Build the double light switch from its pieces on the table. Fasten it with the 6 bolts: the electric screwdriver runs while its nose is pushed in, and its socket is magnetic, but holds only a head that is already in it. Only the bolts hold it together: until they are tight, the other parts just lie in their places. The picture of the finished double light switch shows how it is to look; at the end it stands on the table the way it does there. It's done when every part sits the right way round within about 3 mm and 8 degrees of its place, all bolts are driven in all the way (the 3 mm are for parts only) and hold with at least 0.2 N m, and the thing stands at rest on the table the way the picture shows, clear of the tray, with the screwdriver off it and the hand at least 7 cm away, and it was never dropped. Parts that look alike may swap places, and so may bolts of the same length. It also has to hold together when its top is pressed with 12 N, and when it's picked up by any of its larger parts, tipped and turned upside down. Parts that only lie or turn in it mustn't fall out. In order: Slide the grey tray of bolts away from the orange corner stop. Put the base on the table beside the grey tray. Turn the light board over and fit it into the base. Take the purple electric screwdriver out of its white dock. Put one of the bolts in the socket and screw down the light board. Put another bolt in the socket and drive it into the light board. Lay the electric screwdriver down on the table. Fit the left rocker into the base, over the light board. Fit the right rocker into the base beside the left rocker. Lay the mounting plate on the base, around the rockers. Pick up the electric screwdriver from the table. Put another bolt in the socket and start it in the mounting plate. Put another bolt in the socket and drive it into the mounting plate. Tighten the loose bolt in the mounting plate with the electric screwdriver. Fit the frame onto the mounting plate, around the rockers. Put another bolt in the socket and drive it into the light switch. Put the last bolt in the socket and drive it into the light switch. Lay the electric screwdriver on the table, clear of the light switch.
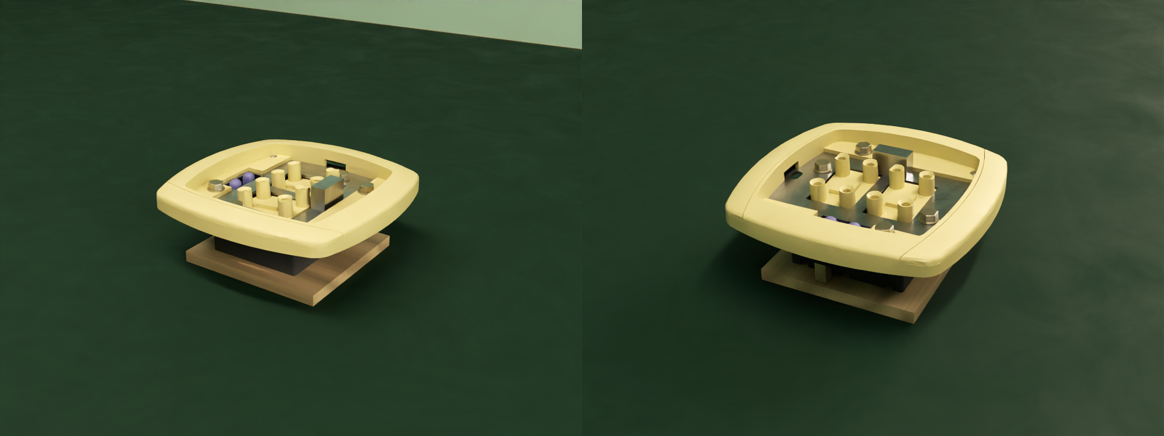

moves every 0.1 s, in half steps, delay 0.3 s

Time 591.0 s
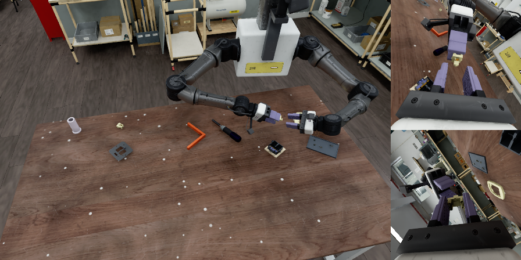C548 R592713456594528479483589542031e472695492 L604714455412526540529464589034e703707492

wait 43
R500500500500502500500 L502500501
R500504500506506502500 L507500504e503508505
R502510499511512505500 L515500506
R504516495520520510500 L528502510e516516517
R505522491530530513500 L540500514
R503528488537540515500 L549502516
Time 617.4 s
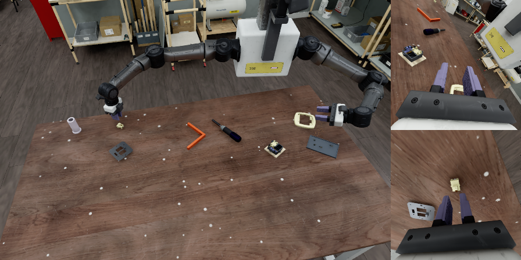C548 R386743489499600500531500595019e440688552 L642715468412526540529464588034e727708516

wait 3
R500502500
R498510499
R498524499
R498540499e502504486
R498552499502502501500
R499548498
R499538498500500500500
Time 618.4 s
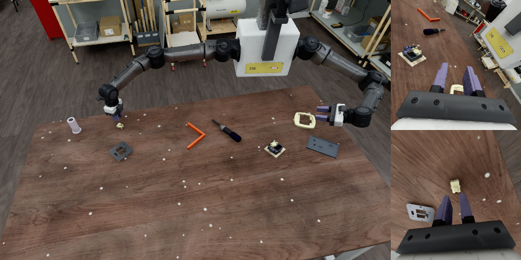C548 R386747489499600500531500595019e440689550 L642715468412526540529464588034e727708516

R498522499
R500514500
R500506500
hold
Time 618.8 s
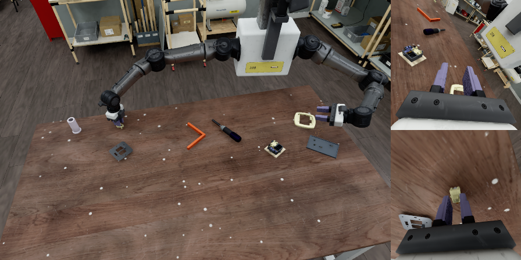C548 R386757489499600501531500595019e440692547 L642715468412526540529464588034e726707516

R500500500500500500481
hold
hold
hold
hold
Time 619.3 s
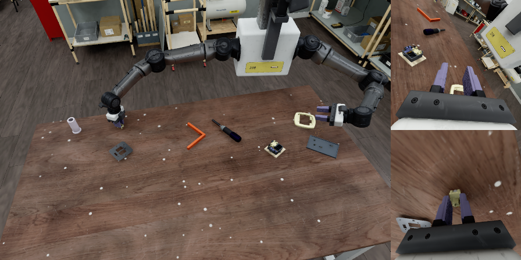C548 R386758489499600501531500595019e440692547 L642715468412526540529464588034e726707516

hold
hold
hold
hold
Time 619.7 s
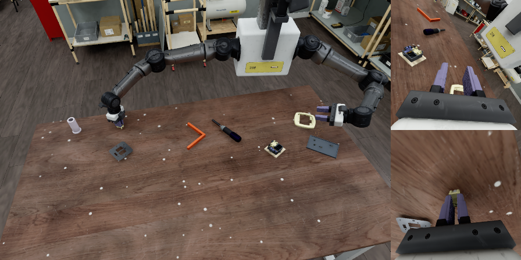C548 R386758489499600501531500595010e440692547 L642715468412526540529464588034e727707516

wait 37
L501502498498500499508
R500494500 L498506493495498496500
R500484500 L496514486489494495500
R502468499 L493526475480488490500
R513456500501502496500 L492538464471484485500
R530452496504504493500 L491544454463482483500
R550454494505504489500 L493546446459480482500
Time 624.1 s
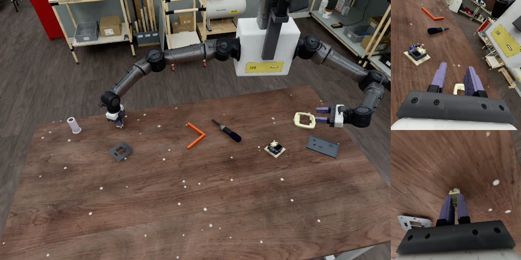C548 R386754489499600501531500595010e440691548 L641718465412533533524471593042e726707516

R574466490506506485500 L496542443457480483500
R589480488509508482500 L498536443453480482500
R596488486510508480500 L500528444453482482500
R600490485511508478500 L502520442453484484500
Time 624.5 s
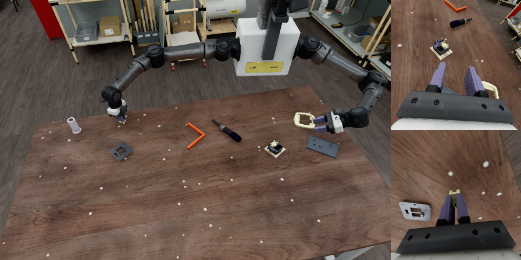C548 R396745487506600504535494594010e439687553 L639728454414550508508498600042e725708515

R600490485511510478500 L502512442452486486500
R600488485511510478500 L504506443452488486500e499494496
R600488485511510478500 L505500447450488485500
R598488485510510480500 L504494449450490487500
